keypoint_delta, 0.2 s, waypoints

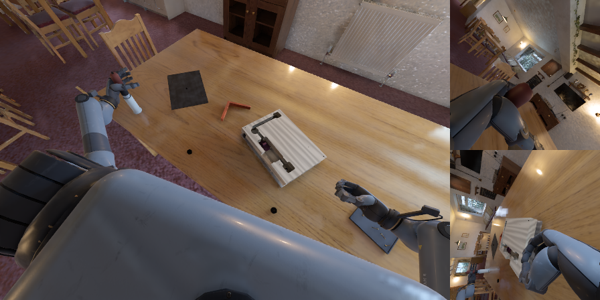R 381 523 127, -96 -5 28, 20 58 79, 0, tips 18 40 108, 24 50 108, 6 44 72, -13 41 64. L -434 470 622, 78 -1 63, 63 1 -78, 96, tips 17 11 122, 29 -104 124, 6 -103 125, -17 -100 122. Base. Head 21 62. Camera 647, 0 88 47, 100 0 0

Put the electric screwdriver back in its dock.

R500500500500498496502503503t500501500i500499500m500500499r500500500 L499500499t499502499i500498499m500496499r499493498 B500500500
